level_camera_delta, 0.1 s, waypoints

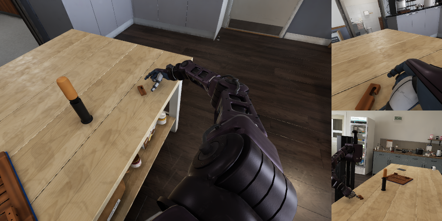R -79 505 592, -71 62 -32, -41 0 91, 53, tips 13 -6 104, 13 84 105, 5 37 62, -8 33 55, -18 33 50. Base. Head -51 50. Camera 1300, 0 77 64, 100 0 0

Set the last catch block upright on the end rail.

R476518489500500500501t500500500i500500500m500500500l501499500 B500500500 E501500
